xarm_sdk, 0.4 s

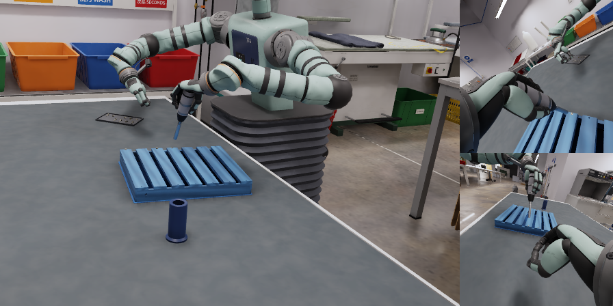R 479 24 107, -48 32 -82, 41 90 11, 0, tips 15 32 87, 17 41 87, 5 36 59. L 472 293 183, 7 -38 -92, -63 70 -34, 26, tips 14 -18 104, 21 -56 105, 6 -56 106. Base. Camera 1025 1567 567, -46 -82 -35, -88 46 9
right.set_servo_cartesian([478.5, 24.3, 107.3, 172.3, -34.2, 159.9])
right.set_gripper_position(0)
right.move_thumb(15.3, 31.8, 87.0)
right.move_index(16.8, 41.1, 87.5)
right.move_middle(5.2, 36.3, 59.1)
left.set_servo_cartesian([472.2, 293.1, 183.2, -159.9, -11.2, -141.9])
left.set_gripper_position(272)
left.move_thumb(13.5, -17.6, 104.3)
left.move_index(20.6, -55.5, 105.4)
left.move_middle(5.8, -56.4, 105.7)
base.move(0.0, 0.0, 0.0)

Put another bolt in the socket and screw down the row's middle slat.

right.set_servo_cartesian([488.4, -24.8, 95.2, 172.8, -26.0, 173.7])
right.move_thumb(15.2, 30.2, 90.3)
right.move_index(14.8, 48.9, 91.3)
right.move_middle(5.2, 36.2, 62.7)
left.set_servo_cartesian([472.1, 292.8, 183.6, -159.9, -11.2, -141.9])
left.set_gripper_position(114)
left.move_thumb(15.8, -42.8, 96.3)
left.move_index(18.9, -42.6, 101.2)
left.move_middle(4.4, -43.1, 99.4)
base.move(0.0, -0.2, 0.0)
